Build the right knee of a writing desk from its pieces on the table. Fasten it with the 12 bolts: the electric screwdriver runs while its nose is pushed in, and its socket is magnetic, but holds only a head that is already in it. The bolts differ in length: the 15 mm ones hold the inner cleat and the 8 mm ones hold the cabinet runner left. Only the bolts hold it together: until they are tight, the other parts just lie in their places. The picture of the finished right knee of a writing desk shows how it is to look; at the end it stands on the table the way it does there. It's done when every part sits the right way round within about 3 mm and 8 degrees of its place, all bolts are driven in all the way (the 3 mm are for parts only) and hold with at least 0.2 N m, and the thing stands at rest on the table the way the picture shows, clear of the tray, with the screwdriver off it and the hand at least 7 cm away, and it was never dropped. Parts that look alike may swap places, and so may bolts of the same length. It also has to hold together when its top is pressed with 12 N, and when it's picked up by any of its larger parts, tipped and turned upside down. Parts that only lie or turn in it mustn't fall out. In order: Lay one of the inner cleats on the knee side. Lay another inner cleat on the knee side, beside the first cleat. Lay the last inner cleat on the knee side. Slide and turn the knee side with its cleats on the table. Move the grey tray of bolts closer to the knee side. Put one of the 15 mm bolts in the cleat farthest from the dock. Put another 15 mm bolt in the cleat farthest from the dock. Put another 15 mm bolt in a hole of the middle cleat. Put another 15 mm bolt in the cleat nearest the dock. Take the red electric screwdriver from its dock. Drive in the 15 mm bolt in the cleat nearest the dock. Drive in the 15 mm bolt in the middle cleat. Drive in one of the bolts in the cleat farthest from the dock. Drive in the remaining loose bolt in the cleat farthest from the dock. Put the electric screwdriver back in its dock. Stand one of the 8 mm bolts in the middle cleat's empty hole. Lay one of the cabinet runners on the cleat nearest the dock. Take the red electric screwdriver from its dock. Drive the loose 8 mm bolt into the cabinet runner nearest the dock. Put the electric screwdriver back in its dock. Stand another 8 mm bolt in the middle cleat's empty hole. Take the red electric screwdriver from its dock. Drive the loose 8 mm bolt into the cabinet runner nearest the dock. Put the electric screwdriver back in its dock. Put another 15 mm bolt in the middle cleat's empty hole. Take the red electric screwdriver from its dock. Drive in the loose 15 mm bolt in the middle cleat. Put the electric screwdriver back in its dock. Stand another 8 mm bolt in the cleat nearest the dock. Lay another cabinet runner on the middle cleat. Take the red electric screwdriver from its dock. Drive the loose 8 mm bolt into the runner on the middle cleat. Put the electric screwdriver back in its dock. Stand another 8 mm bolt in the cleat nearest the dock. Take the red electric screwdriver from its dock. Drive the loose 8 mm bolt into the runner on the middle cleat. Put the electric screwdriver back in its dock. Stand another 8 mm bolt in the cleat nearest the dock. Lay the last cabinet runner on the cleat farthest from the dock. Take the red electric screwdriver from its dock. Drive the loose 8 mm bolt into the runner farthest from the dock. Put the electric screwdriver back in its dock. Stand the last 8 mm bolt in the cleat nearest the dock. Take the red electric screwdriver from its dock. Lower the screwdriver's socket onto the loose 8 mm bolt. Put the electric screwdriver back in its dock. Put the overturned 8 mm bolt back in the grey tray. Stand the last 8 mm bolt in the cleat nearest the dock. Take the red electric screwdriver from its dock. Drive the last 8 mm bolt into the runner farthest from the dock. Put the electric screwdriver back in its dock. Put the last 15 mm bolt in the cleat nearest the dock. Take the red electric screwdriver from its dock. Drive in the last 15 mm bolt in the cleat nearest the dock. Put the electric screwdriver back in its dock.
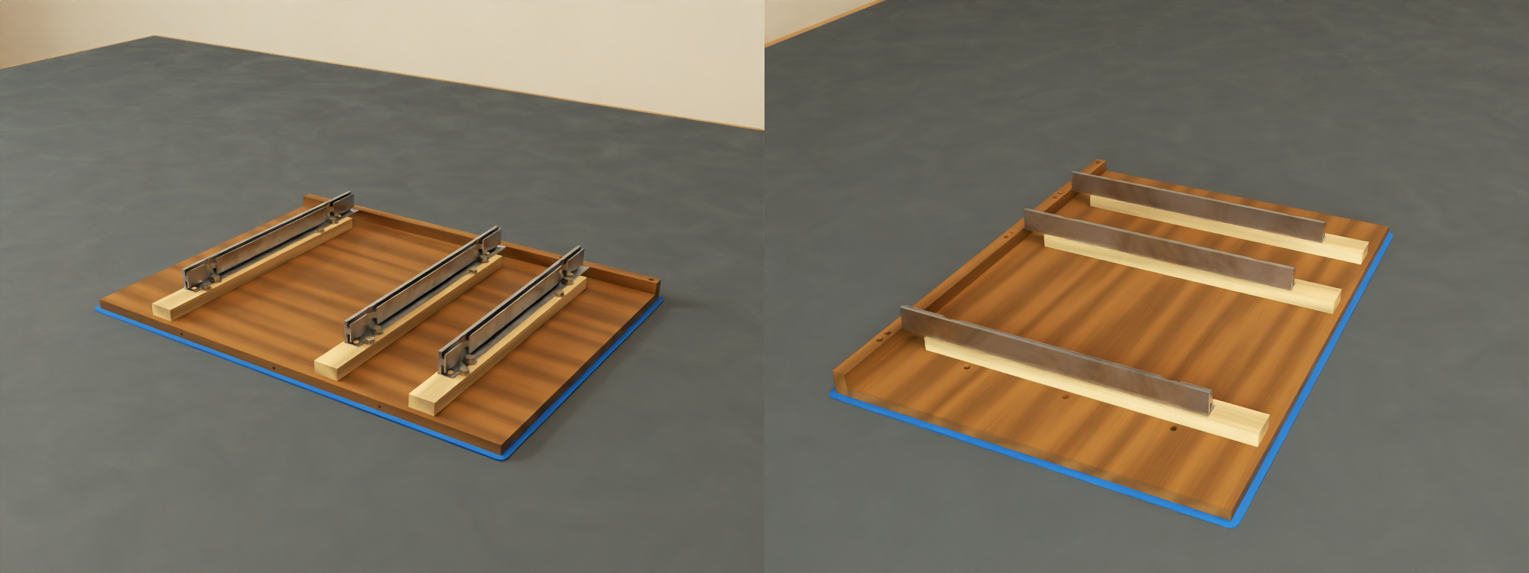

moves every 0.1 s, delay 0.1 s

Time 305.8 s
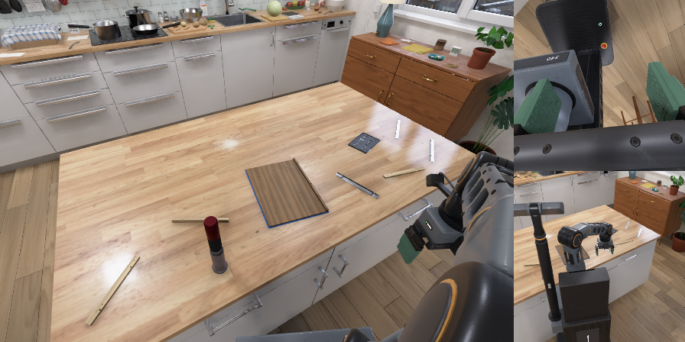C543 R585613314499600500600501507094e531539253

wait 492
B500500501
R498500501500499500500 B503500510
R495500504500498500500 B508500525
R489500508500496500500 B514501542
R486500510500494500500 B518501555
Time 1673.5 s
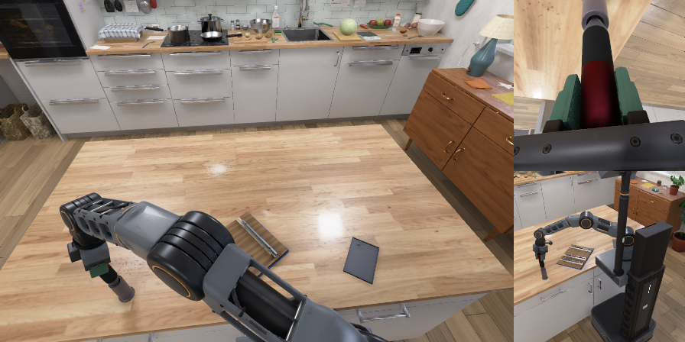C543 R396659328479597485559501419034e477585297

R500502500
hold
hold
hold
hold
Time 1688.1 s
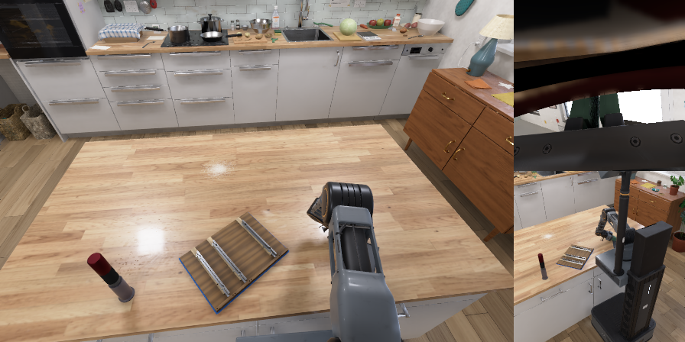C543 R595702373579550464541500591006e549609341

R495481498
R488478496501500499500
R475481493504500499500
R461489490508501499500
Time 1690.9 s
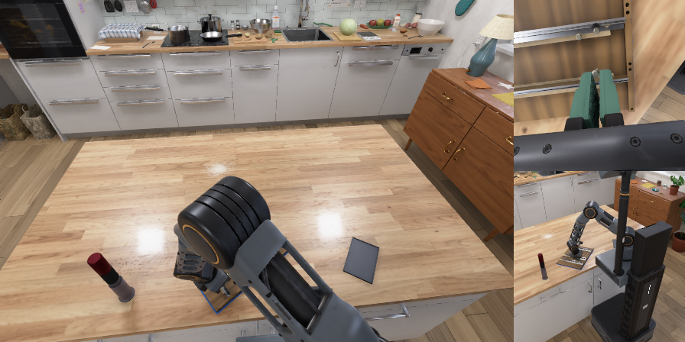C543 R472693335529593521568495427006e489571301

R485500496
R495500499
R499500500
hold
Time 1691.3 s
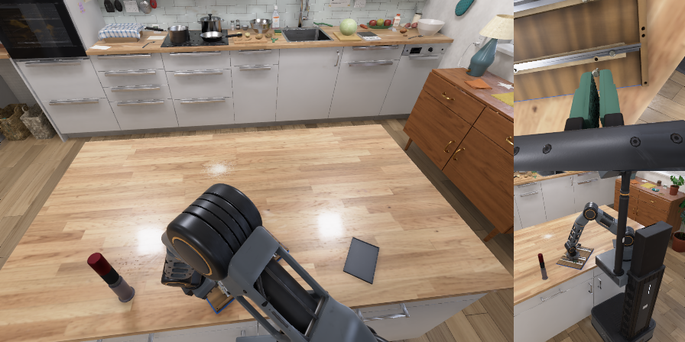C543 R465693332525594522566500425006e487571299

hold
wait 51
R500502500
R501507501
R501512502
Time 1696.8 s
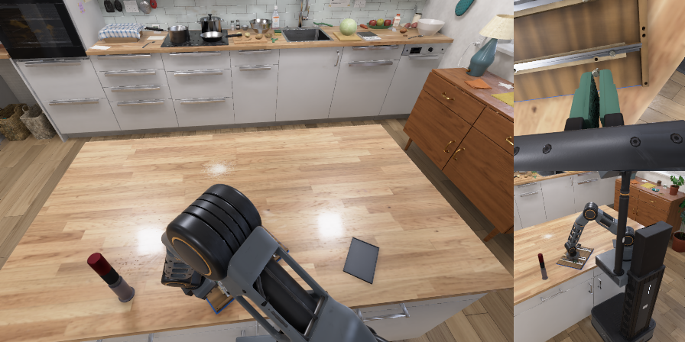C543 R465693332525594522566500425006e486572299

R501514502
R501514502
R501511502
R501507501
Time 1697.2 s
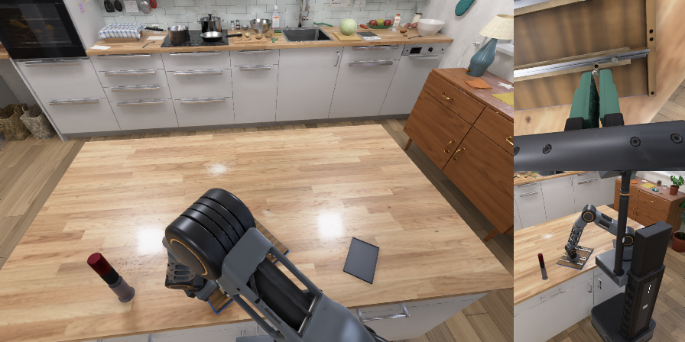C543 R466699333525594522566500425006e484576301

hold
R500501500
hold
hold
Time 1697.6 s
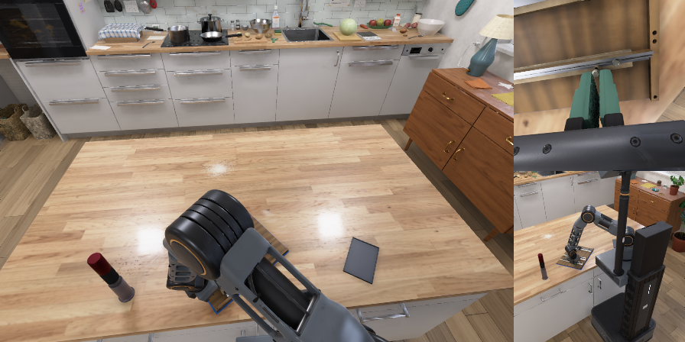C543 R466701333525594522566500425006e484577302

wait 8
R500501501
R500502501
R500502500
R499502500
hold
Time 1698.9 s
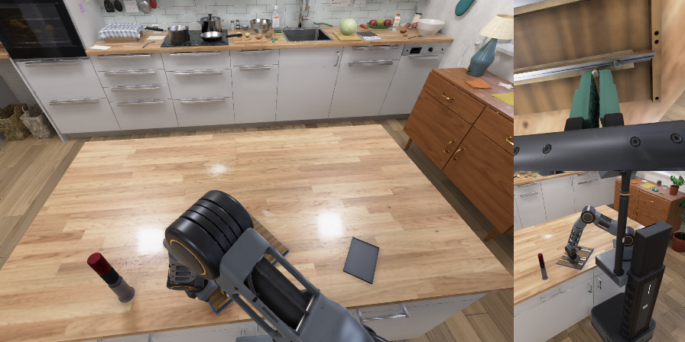C543 R466701334525594522566500425006e483578302

hold
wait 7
R500501500
R501502500
R501502500
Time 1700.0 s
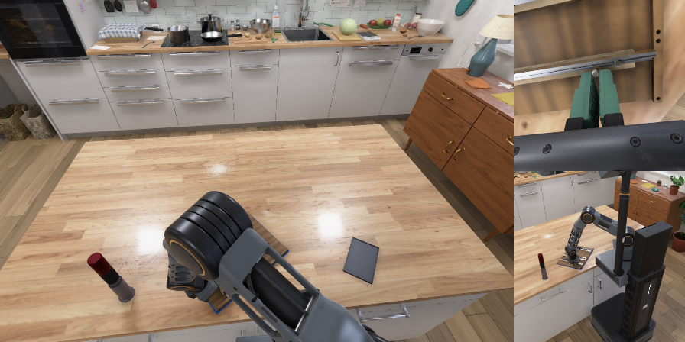C543 R465702334525594522566500425006e483578302

R501502500
R500502500
R500502501
R500502500
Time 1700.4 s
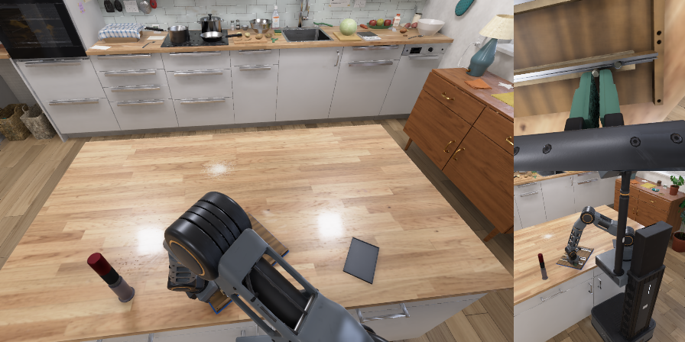C543 R466703334525594522566500425006e483579302

R500502500
hold
hold
hold
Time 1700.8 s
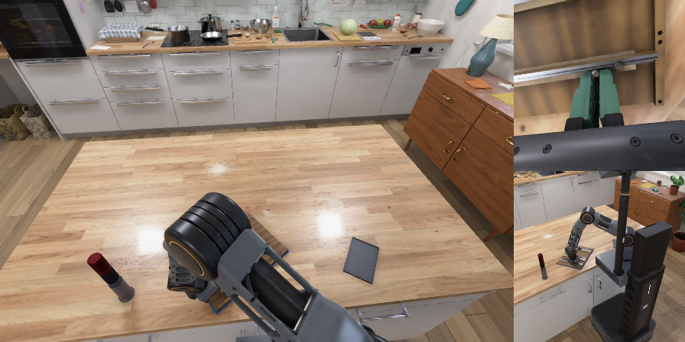C543 R466703334525594522566500425006e483580302

hold
hold
hold
hold
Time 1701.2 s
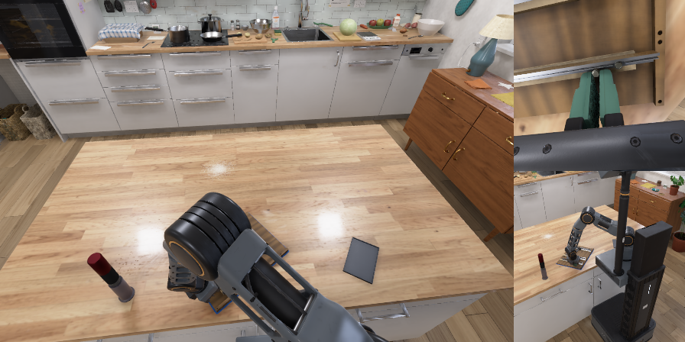C543 R466703334525594522566500425006e483580302

hold
R500501500500500500514
R500501500500500500510
hold
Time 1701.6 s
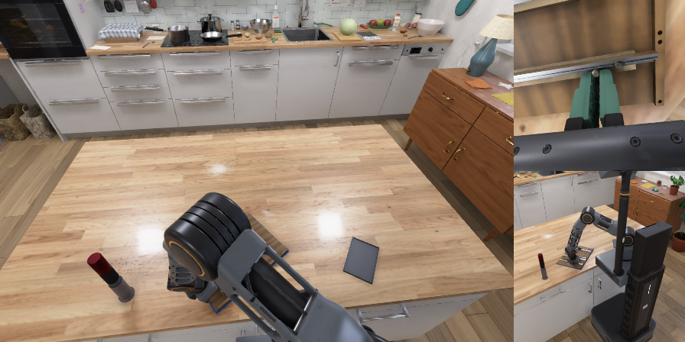C543 R466703334525594523566500425006e483580302

hold
hold
hold
hold
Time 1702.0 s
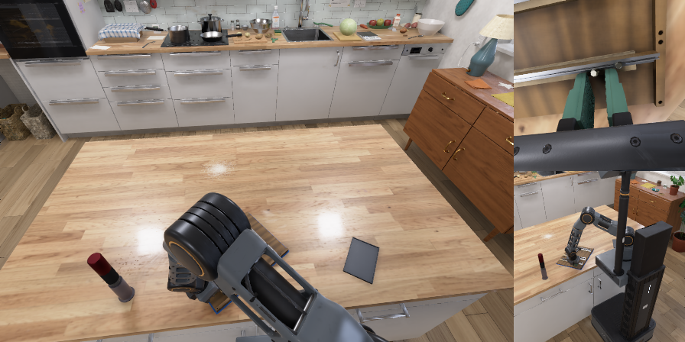C543 R466703334525594523566500425016e483580302

hold
hold
hold
hold
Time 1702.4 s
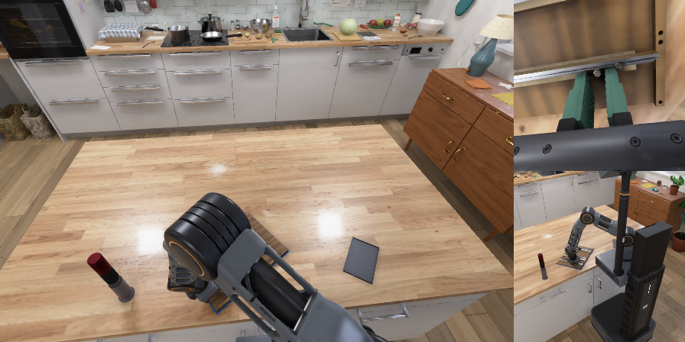C543 R466703334525594522566500425016e483580302

hold
hold
hold
hold
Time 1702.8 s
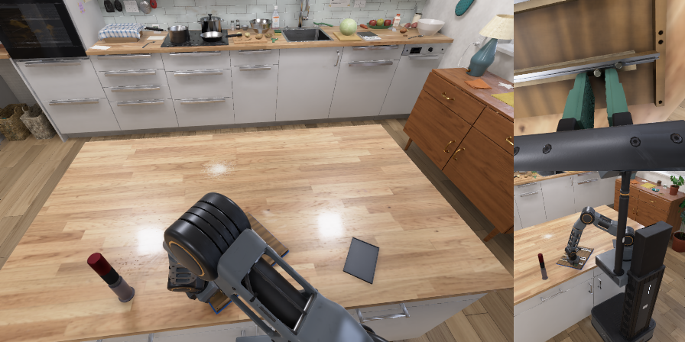C543 R466703334525594522566500425016e483580302

hold
hold
hold
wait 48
R500496499
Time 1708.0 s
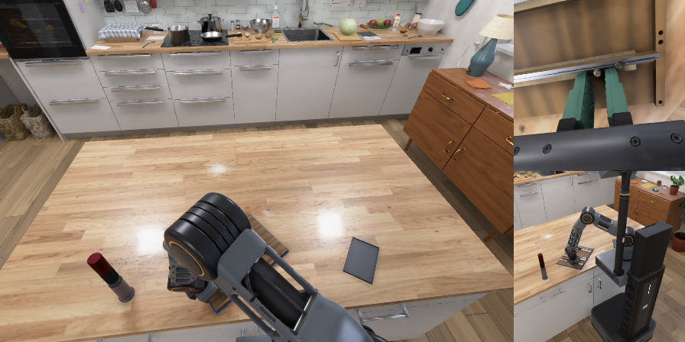C543 R466703334525594522566500425016e483580302

R499489499500500500540
R495480497500500501540
R490473496499500501540
R482468498498501502540
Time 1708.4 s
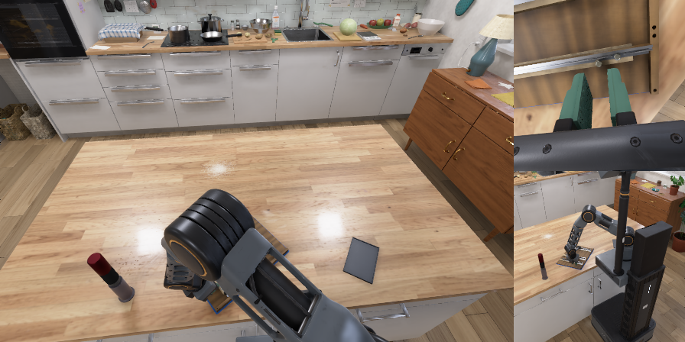C543 R464697333524594522566501425025e484576301

R473465503497501504533
R467464506495501505500
R466464507494501506500
R465463507494501508500
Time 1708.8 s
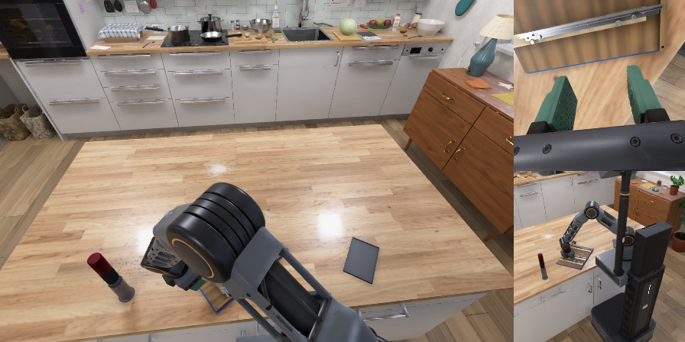C543 R452682334519597517565500424058e487569297

R466463506494502509500
R466462505493502509500
R467462505492502509500
R467462505492502509500
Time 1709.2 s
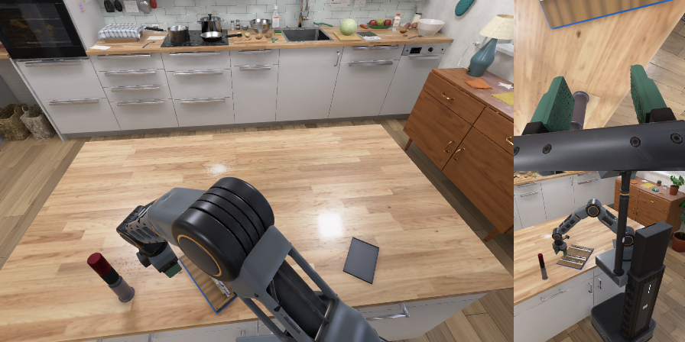C543 R437665336506600506563501422062e490565296

R467462505493502509500
R465463504493501509500
R464465504493501509500
R462470501493502509500
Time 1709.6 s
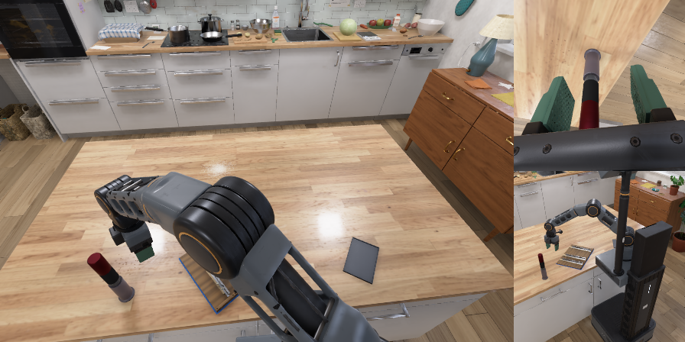C543 R422649338493600495561501421062e490566297

R459478494494502508500
R458488485495501507500
R461499479496501506500
R470505480497501504500
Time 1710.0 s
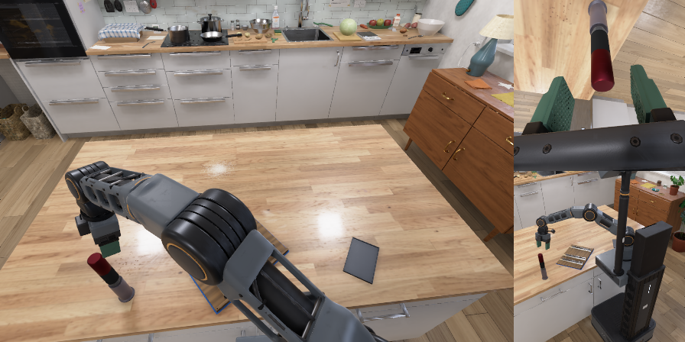C543 R404640334482597487559501419062e485573298

R479506486
R488505492
R496503497
hold
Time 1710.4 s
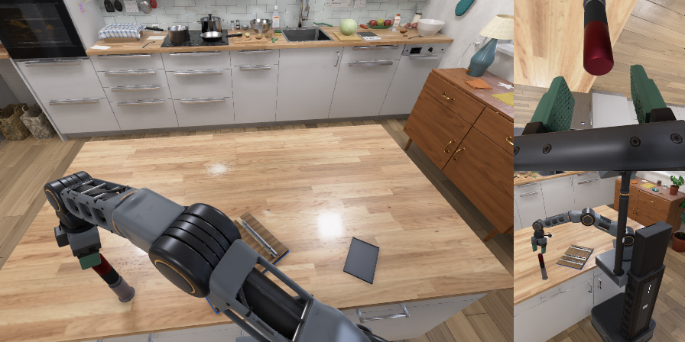C543 R396643329479597485559500419062e480579296

hold
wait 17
R500501500500500500492
R500509500
R499518500
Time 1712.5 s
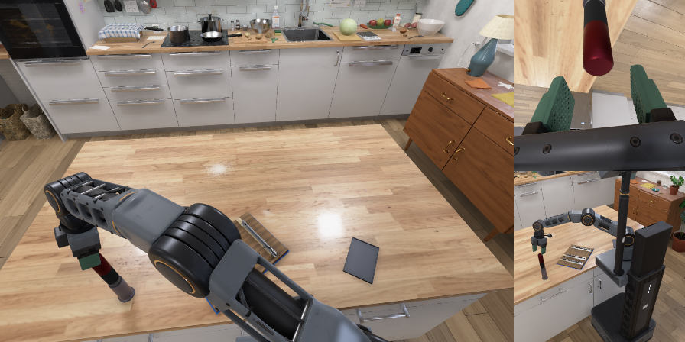C543 R396643329479597485559500419062e479579296

R500527499
R500531499
R501528499
R501522500
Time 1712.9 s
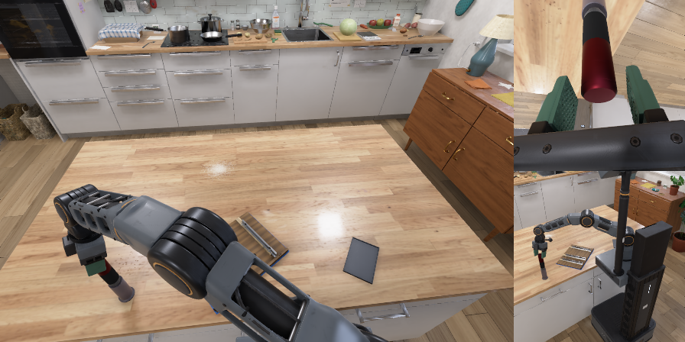C543 R396653329479597485559500419054e478582297

R500514500
R500509500
hold
hold
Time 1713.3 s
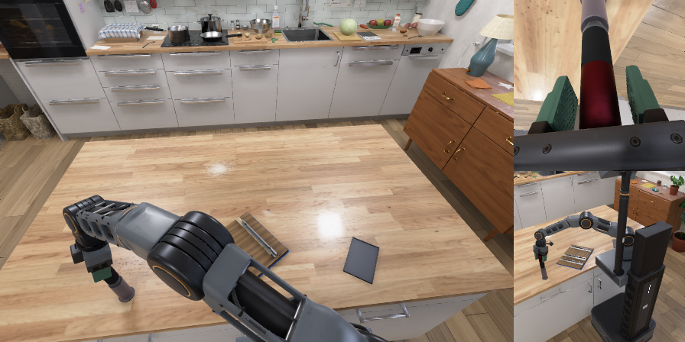C543 R396661328479597485559500419054e477585297

R500499500500500501460
R500500500500500500460
R500500500500500500460
hold
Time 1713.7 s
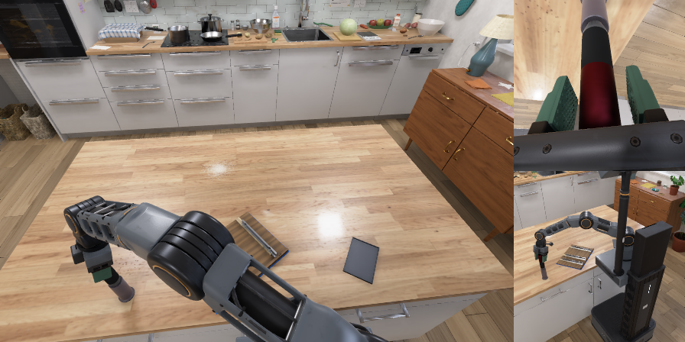C543 R396661328479597485559501419054e477585298

R500499500500500500460
R501500500500500500460
hold
R501500499
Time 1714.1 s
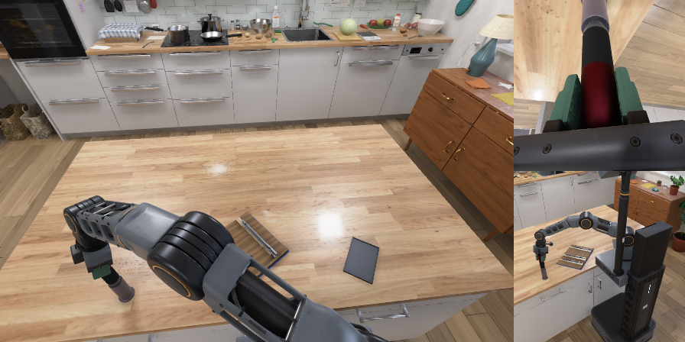C543 R396661328479597485559501419034e477585297

hold
hold
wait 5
R500493499
R500484499
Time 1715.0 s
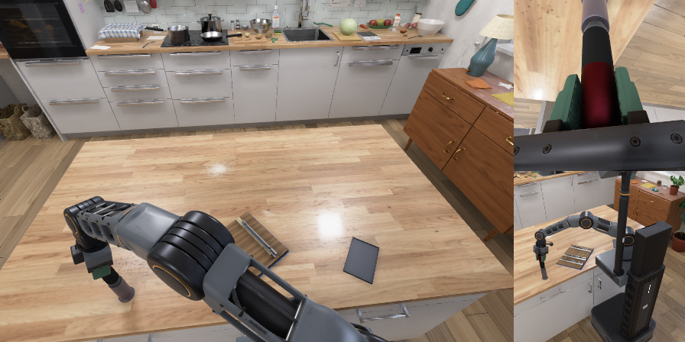C543 R396661328478597486559501419034e477584297

R500472499
R501464501
R500461501
R500463500
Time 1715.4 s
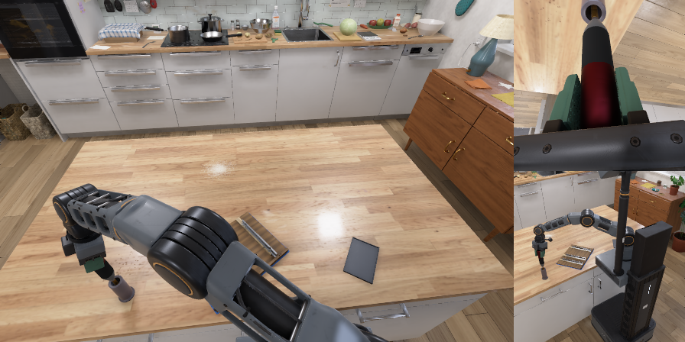C543 R396649328479597485559500419034e478581296

R499464499
R500463499
R504463500
R510466501
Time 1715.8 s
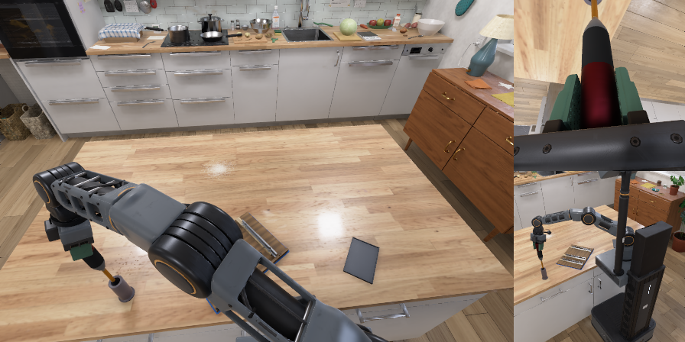C543 R396633328479597485559500419034e480577295

R522483504500499500500
R535503505500498500500
R543515505499498500500
R545519503499498500500
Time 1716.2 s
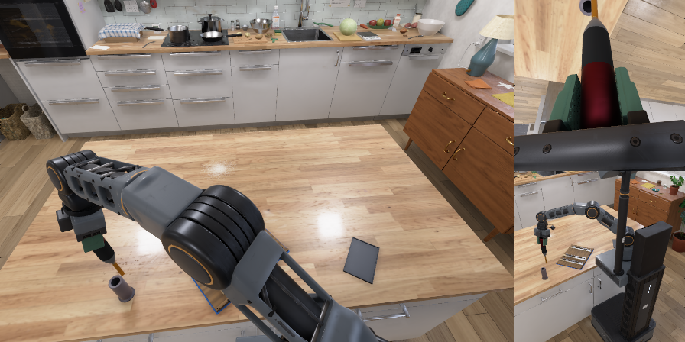C543 R405628329479597485560501420034e487567294

R545519504500498499500
R545518504500498499500
R546518504500498500500
R546518504500498500500
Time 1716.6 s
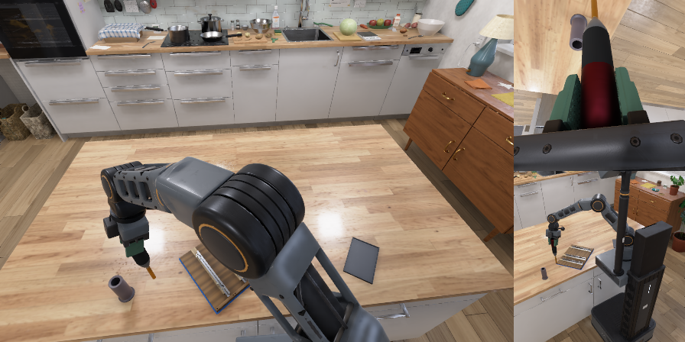C543 R427638331479596484562501422034e498557293

R545518504500498499500
R545518505500498499500
R546517506500498500500
R545515507
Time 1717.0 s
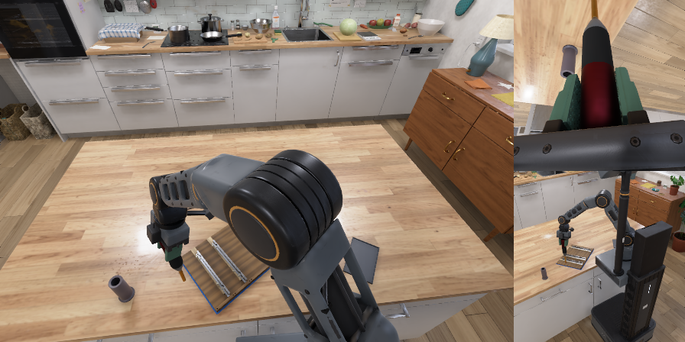C543 R446647333479596484565501424034e507552293

R543511507500499499500
R540507506
R531504504
R521503502
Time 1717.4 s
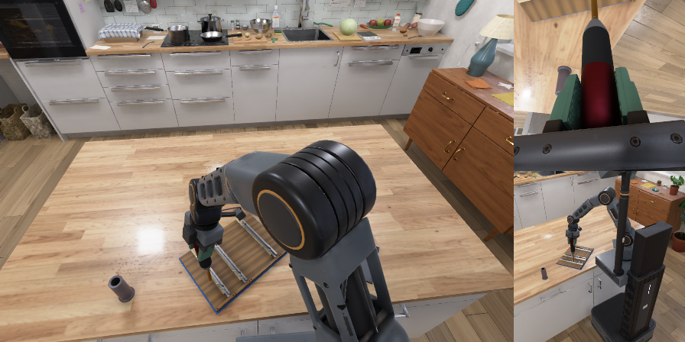C543 R463651336480596483566501425034e514549294

R510501501
hold
hold
hold
hold
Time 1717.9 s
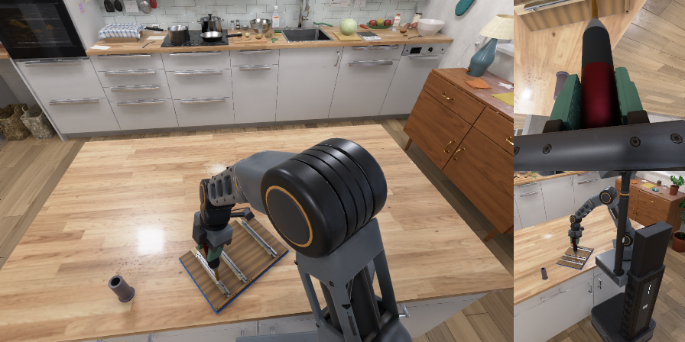C543 R468652336480597483566500425034e516548294

hold
R501499500
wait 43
R499500499
R499501497
R499503496
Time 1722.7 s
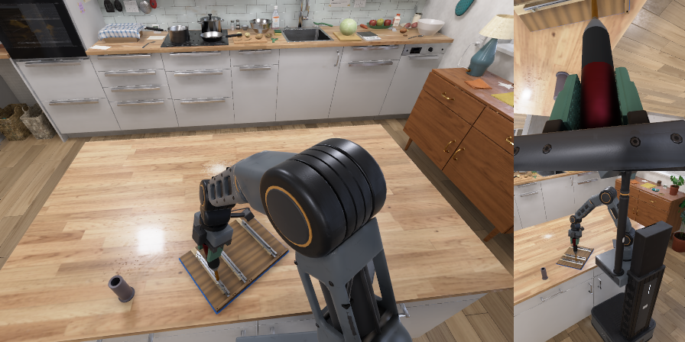C543 R468653336480597483566500425034e516548294

R499503496
R499504498
R500503500
R501502501
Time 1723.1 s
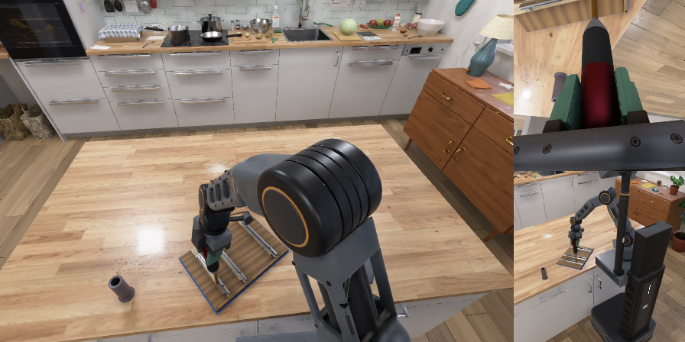C543 R468655335480597483566500425034e516549294

hold
R501500500
R501500500
hold
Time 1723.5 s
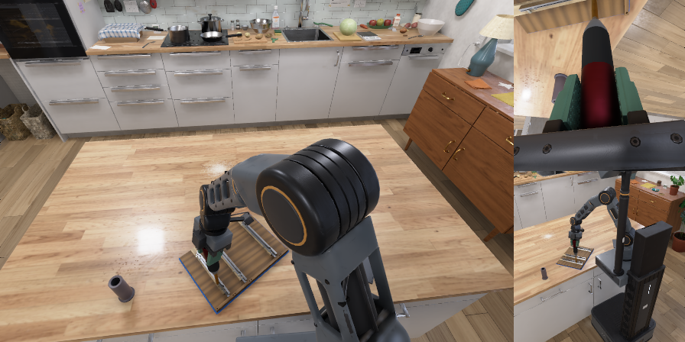C543 R468656335480597483566500425034e515549295

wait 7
R500499500
R500500500
R499500500
R499500499
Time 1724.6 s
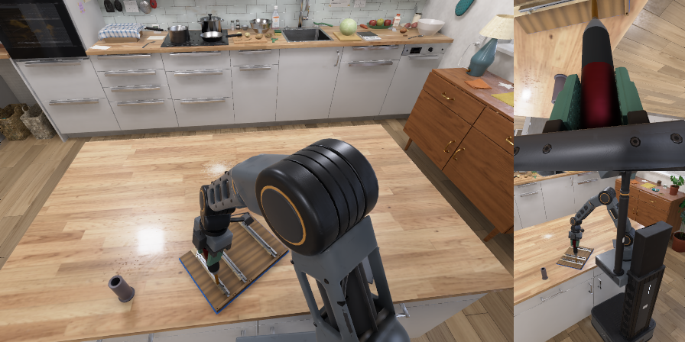C543 R468656335480597483566500425034e515549295

hold
hold
R500500500
hold
